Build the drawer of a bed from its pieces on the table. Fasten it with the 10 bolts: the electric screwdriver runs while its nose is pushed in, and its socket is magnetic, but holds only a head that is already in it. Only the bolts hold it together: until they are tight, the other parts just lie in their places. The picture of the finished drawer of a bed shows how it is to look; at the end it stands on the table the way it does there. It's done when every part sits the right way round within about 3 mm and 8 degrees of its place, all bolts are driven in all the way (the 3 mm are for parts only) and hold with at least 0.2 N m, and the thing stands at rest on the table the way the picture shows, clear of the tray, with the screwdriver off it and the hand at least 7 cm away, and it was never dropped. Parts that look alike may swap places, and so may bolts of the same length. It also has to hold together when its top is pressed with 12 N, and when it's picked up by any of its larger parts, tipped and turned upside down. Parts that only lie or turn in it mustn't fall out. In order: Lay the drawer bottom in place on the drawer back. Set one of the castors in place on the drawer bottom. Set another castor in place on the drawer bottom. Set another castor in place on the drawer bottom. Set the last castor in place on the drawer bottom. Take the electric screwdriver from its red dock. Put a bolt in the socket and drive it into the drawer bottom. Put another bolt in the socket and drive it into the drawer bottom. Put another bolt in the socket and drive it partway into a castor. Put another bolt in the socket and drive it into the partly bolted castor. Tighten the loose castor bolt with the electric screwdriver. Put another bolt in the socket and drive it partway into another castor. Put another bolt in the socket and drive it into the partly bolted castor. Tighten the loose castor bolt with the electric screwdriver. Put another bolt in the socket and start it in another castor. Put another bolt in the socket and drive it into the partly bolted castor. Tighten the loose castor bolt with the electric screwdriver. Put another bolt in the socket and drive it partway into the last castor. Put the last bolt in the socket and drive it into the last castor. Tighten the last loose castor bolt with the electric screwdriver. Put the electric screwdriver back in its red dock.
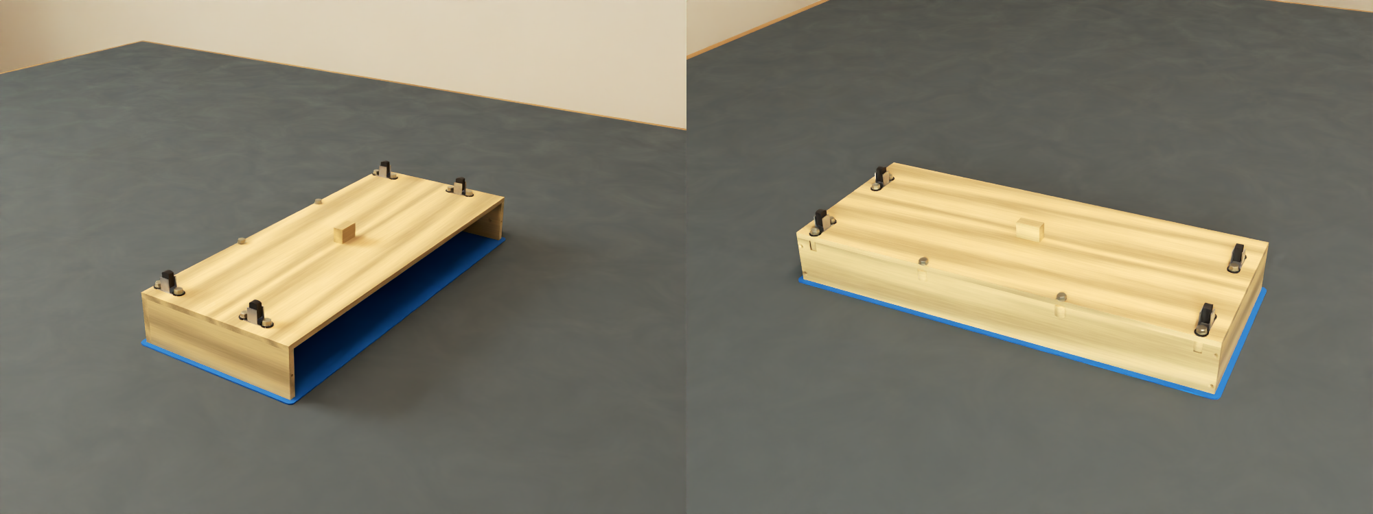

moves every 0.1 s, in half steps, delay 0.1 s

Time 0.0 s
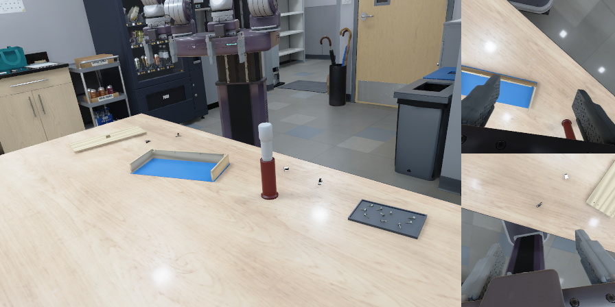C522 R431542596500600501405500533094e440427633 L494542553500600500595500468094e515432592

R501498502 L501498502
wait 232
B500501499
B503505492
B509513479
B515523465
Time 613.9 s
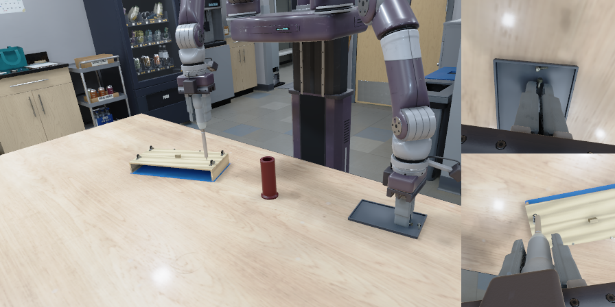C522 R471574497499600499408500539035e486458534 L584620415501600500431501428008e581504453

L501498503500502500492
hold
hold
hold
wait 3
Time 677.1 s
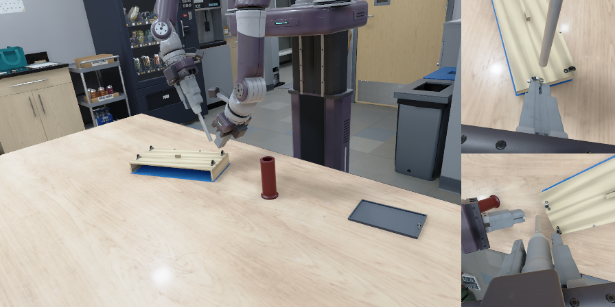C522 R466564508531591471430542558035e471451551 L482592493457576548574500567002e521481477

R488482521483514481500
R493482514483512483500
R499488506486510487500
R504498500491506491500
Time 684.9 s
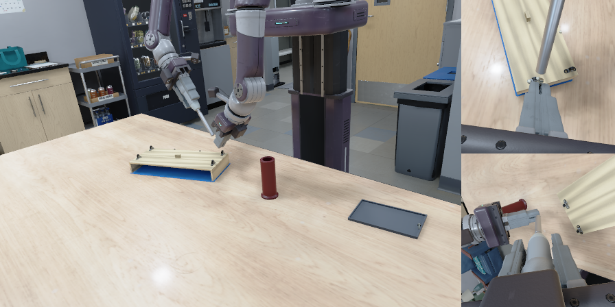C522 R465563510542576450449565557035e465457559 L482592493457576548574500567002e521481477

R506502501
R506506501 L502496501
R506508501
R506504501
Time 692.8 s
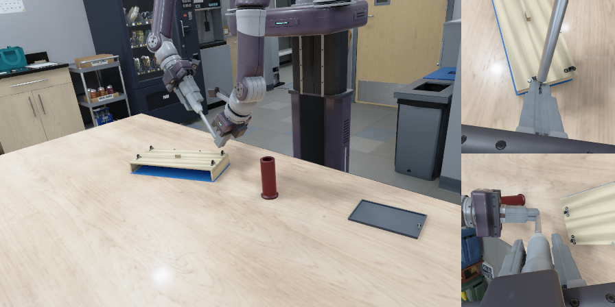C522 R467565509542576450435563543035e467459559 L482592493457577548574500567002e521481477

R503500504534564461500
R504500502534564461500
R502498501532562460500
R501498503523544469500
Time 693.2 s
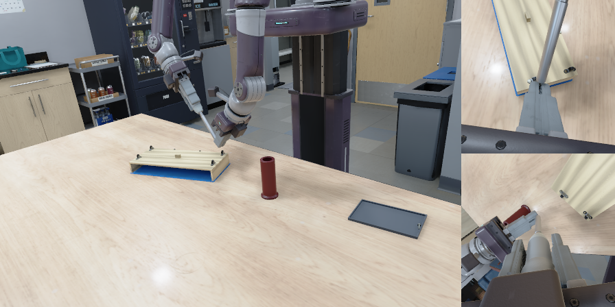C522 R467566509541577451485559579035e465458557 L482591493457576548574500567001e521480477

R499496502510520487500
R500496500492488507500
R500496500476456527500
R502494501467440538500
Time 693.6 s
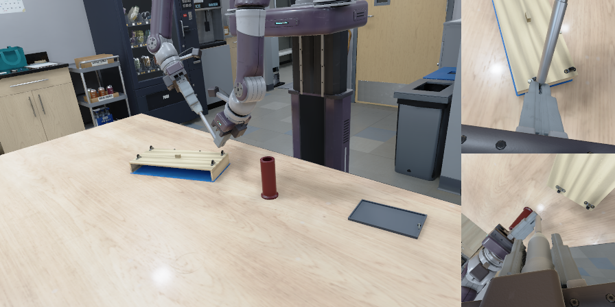C522 R467566509542576451491557582035e464458557 L482591493457576548574500567002e521480477

R502494501465438541500
R503494499465438541500
R503494499465438541500
R504492500466438539500
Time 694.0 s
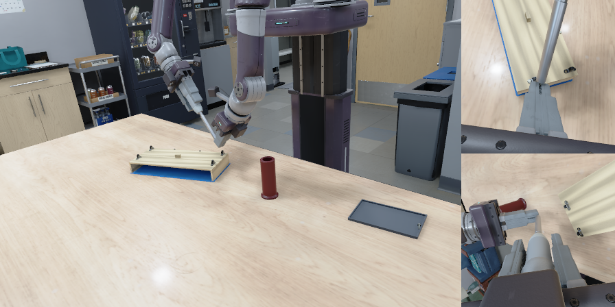C522 R467565509542576450440564548035e466459558 L482591493457576548574500567001e521480477

R504494500466438539500
R504494500473454529500
R503496499488480512500
hold
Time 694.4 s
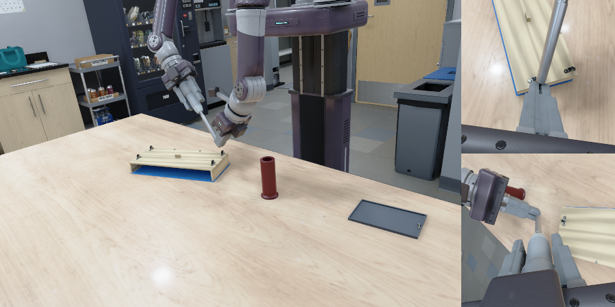C522 R468565509541576451414551507035e468460560 L482591493457576548574500567002e521480477

R502498501498500499500
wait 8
R502496501
hold
R501494503
hold
R501494503
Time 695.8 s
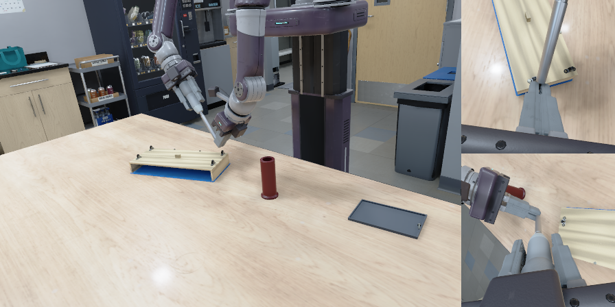C522 R468565509541576451414551507035e468460560 L482591493457576548574500567002e521480477

hold
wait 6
L502500501498500499515
L501502503498500499507
L501502503500500500500
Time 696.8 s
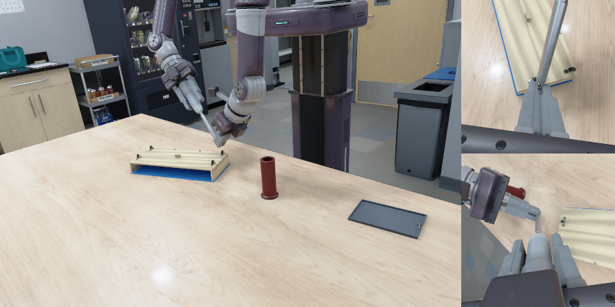C522 R467565509542576450414551507035e468460560 L482591493457577548574500567013e521480477

hold
hold
R500494504 L505496498
R497490505 L510496493
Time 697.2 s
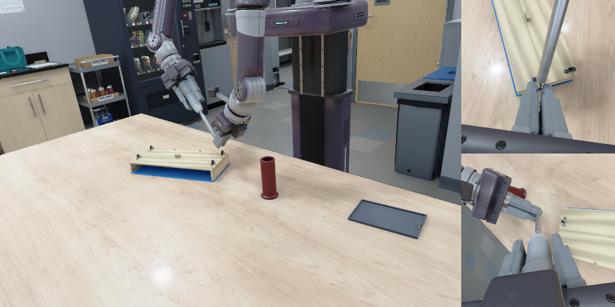C522 R467564509542576450415551507035e468460560 L482592493457576548574500567007e521481477

R494484508 L515494487
R492478512 L522494482
R494482513503502499500 L526496483
R499494511507504499500 L525498490497502501500
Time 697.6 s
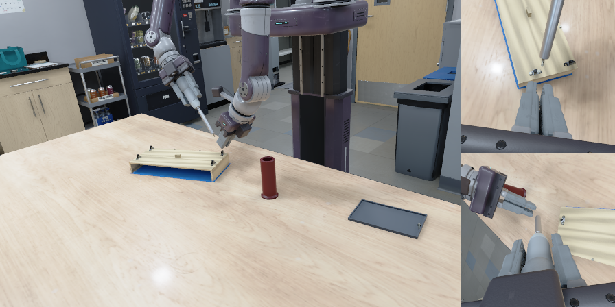C522 R466561511542576450415551507035e468457562 L486591489457576548574500567007e523480475

R503502508513506501500 L538502489493508501500
R505504509521510503500 L558506481490512502500
R509502509525508507500 L574506475489514504500
R515500505526504515500 L586506472488516503500
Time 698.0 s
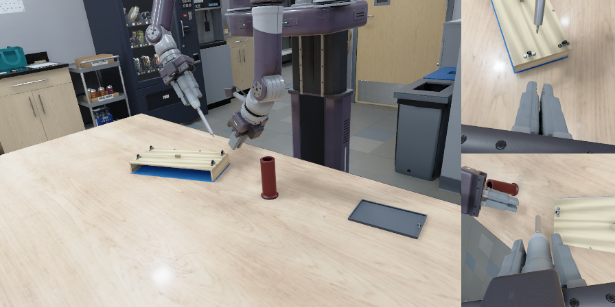C522 R466562512538582458415549519035e469455561 L495592486458578547578505562007e528479471

R520500500525502518500 L591506466486518502500
R518498500522500519500 L594506456485518504504
R518500500522500519500 L589506451484518506500
R518502500519500520500 L580504447484516506500
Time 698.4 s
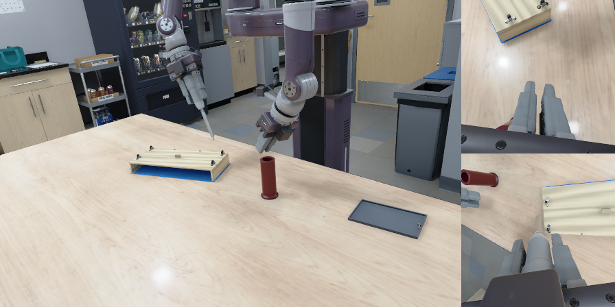C522 R469563513525593474409532527035e475449555 L515593477461581543585514551011e541478464

R521504503519500520500 L576504443484516506500
R522508506520500523500 L574506437482516505500
R521514508518504522500 L575508434479520501500
R519522511516508518500 L579508435475524497500
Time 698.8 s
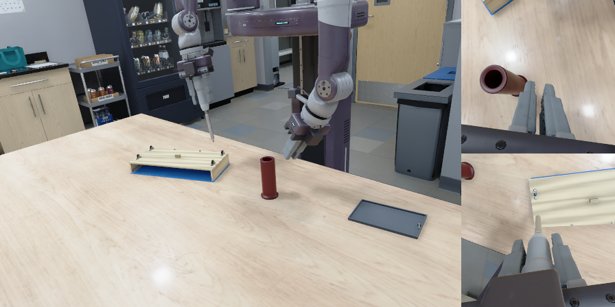C522 R474565513509599489406512531036e482445546 L532595463462584538590524538011e557478457

R518530513512508512500 L577508435474528494500
R519532511507508508500 L572508432475530493500
R517526510505506504500 L573508430475532488500
R512518508 L577506426476534486500
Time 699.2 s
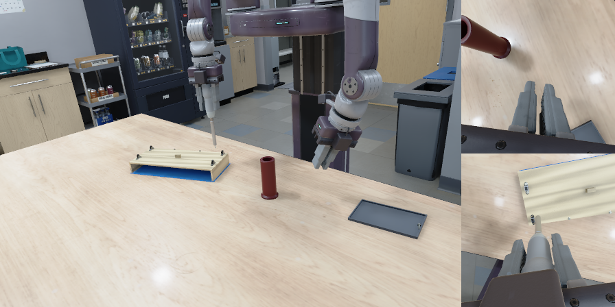C522 R478572515499600497407500537036e486448538 L548597448471591528596526513011e567478455

R505508503 L576504427476534484500
L574502431476534484500
L573502433478534485500
R500496504 L573502430480532486500
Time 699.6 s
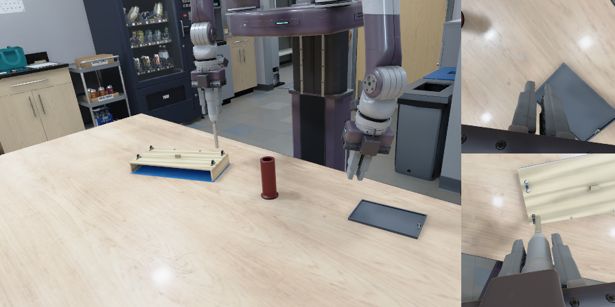C522 R479574515499600498407500538036e487450536 L565598433486597518597517484011e573479453

L571504429482532487500
L571508429481532489500
L565514438483528490500
L558520448484522492500
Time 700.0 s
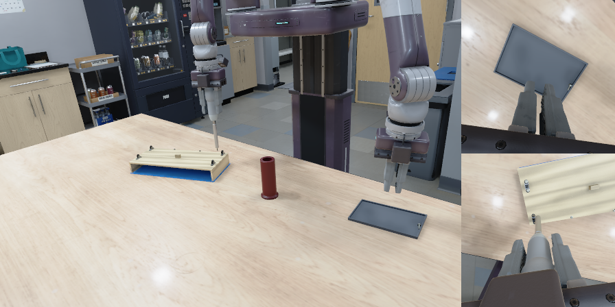C522 R479574515499600498407500538036e487450536 L580600417497600507592506460011e579484452

L546526460489514495500
L532530473493508497500
L521526483
L511518492
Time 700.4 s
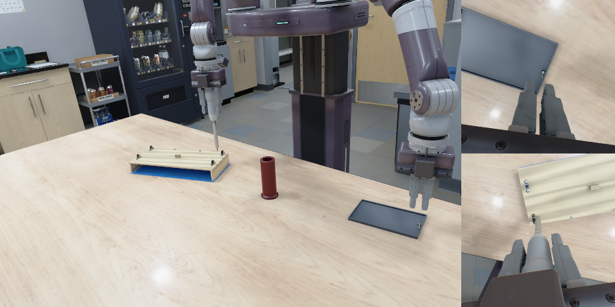C522 R479574515499600498407500538036e487450536 L589607409500600501587501451011e584494453

L504510497
hold
hold
L501496503
hold
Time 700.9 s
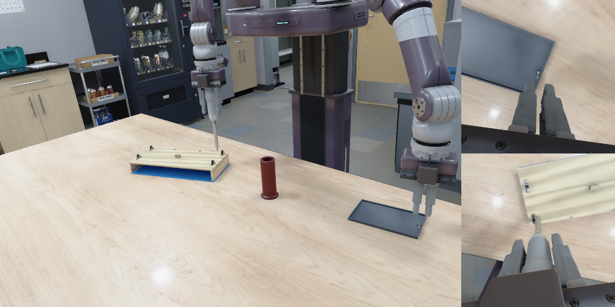C522 R479574515499600498408500538036e487450536 L590609408500600500587500452011e585498453

hold
hold
hold
hold
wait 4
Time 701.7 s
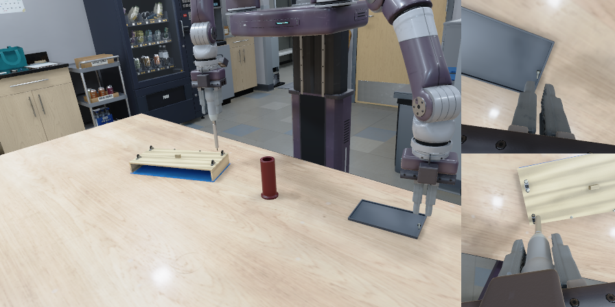C522 R479574515499600498408500538036e487450536 L590609408500600500587500452011e585498453

hold
hold
hold
hold
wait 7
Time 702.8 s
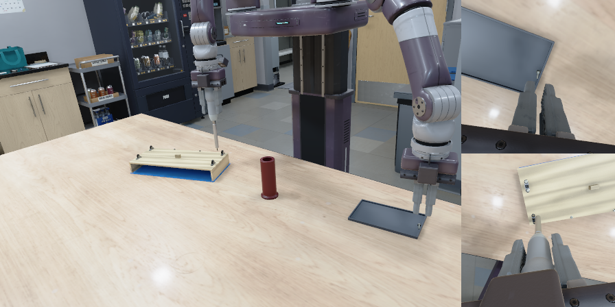C522 R479574515499600498408500538036e487450536 L590609408500600500587500452011e585498453

hold
hold
hold
hold
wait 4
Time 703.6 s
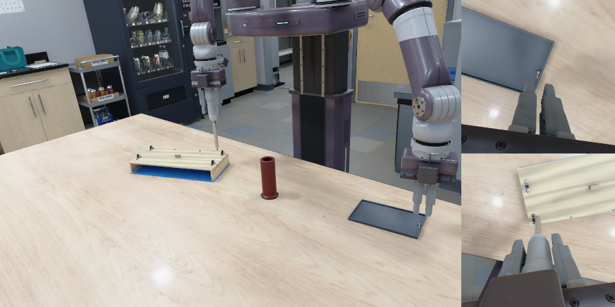C522 R479574515499600498408500538036e487450536 L590609408500600500587500452011e585498453

hold
hold
hold
hold
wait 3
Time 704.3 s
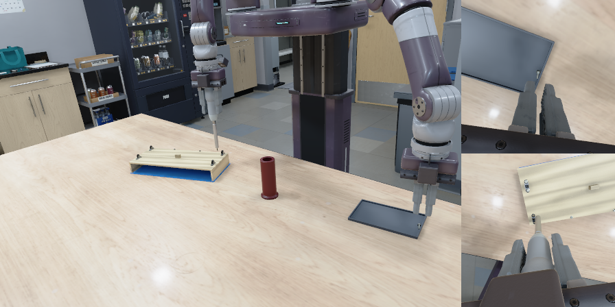C522 R479574515499600498408500538036e487450536 L590609408500600500587500452011e585498453

L500504504
L500512504
L502520505500498500500
L502526505500496500500
